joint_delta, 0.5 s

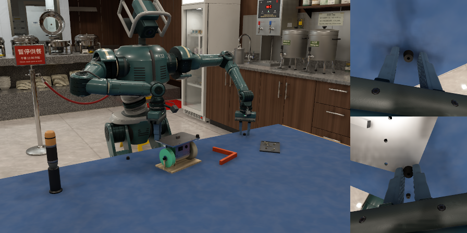R joints 84 36 -94 112 -97 84 32, 400 -107 135, 0 0 -100, 71 -71 0, 15. L joints 76 99 -114 108 -101 54 -33, 260 504 14, 0 0 -100, -71 -71 0, 31. Torso joints 387. Base. Camera 1632 -723 590, -84 48 -26, 50 87 -1

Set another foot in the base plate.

R500500500500500500500497 L500500500500500500500491 B500500500
